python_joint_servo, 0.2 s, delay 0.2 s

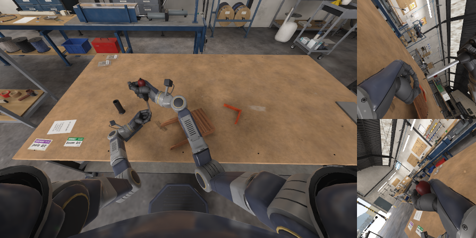R joints -37 32 12 79 66 -43 24, 505 223 346, -23 97 2, 97 23 6, 0, tips 35 65 102, 20 39 67, 5 37 67, -9 33 63, -22 31 60. L joints 3 19 32 52 91 -87 -16, 521 153 141, 0 -98 20, -100 0 0, 0, tips 18 -42 106, 19 -52 107, 6 -45 66, -10 -42 59, -21 -41 53. Torso joints 609. Base. Head 0 55. Camera 106 1 699, 57 0 -82, 0 -100 0
right.servo_j([-0.653, 0.554, 0.202, 1.370, 1.144, -0.752, 0.422])
right.gripper.move(0.000)
right.move_thumb(0.035, 0.065, 0.102)
right.move_index(0.020, 0.039, 0.067)
right.move_middle(0.005, 0.037, 0.067)
right.move_ring(-0.009, 0.033, 0.063)
right.move_little(-0.022, 0.031, 0.060)
left.servo_j([0.059, 0.328, 0.566, 0.908, 1.582, -1.517, -0.273])
left.gripper.move(0.000)
left.move_thumb(0.018, -0.042, 0.106)
left.move_index(0.019, -0.052, 0.107)
left.move_middle(0.006, -0.045, 0.066)
left.move_ring(-0.010, -0.042, 0.059)
left.move_little(-0.021, -0.041, 0.053)
torso.move(0.609)
base.move(0.000, 0.000, 0.000)
head.move(-0.001, 0.958)

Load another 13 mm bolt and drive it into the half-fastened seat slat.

right.servo_j([-0.651, 0.558, 0.200, 1.376, 1.132, -0.757, 0.429])
right.move_thumb(0.034, 0.069, 0.100)
right.move_index(0.021, 0.046, 0.056)
right.move_middle(0.005, 0.043, 0.058)
right.move_ring(-0.011, 0.042, 0.055)
right.move_little(-0.022, 0.042, 0.047)
left.servo_j([0.071, 0.333, 0.567, 0.902, 1.575, -1.526, -0.273])
left.move_thumb(0.018, -0.044, 0.104)
left.move_index(0.020, -0.049, 0.106)
left.move_middle(0.006, -0.045, 0.065)
